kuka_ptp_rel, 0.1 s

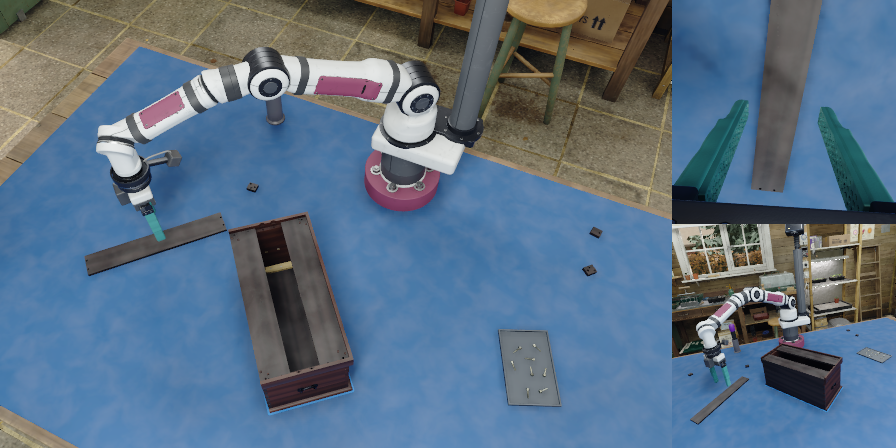R joints 48 63 49 -23 81 -31, 369 -406 77, -1 1 -100, 64 77 0, 62. Camera 835 221 1068, -51 -24 -82, -42 91 0

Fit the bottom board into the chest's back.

PTP_REL {A1 0.09, A2 1.96, A3 -1.87, A4 0.34, A5 -0.40, A6 0.47}
